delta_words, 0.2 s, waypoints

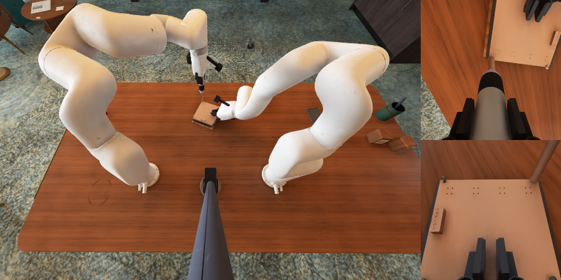R 30 729 513, -71 63 31, 40 0 92, 10. L -49 567 617, 0 100 0, -26 0 -96, 31. Camera 786, 0 91 42, 100 0 0

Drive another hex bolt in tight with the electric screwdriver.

R right 1 down 6 near 2 tipnear 1 L left 2 up 13 near 1 tipaway 0 close 31
